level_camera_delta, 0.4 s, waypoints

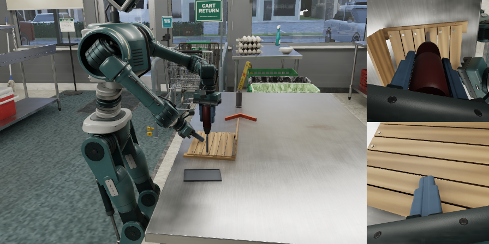R 73 597 1526, 75 64 18, 22 1 -98, 0. L 93 450 1381, 0 100 1, -88 0 48, 37. Base. Camera 631, -1 32 95, 100 2 0

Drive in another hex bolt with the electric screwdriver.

R500506498499500502500 L500506500500500500463 B500500500
